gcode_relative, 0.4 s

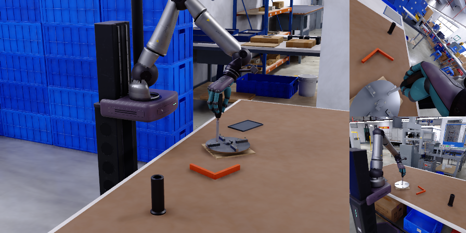R 411 -22 176, -4 -9 -99, -44 -89 10, 19, tips 17 31 124, 23 63 124, 6 67 124, -10 43 56, -22 42 50. Base. Camera 1046 -1686 682, -43 86 -29, 90 44 -1

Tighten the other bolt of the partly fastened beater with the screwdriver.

G91 G1 X0.0 Y0.0 Z0.0 A0.0 B0.0 C0.0 S4.3
M100 (thumb) -1.1 0.1 0.0
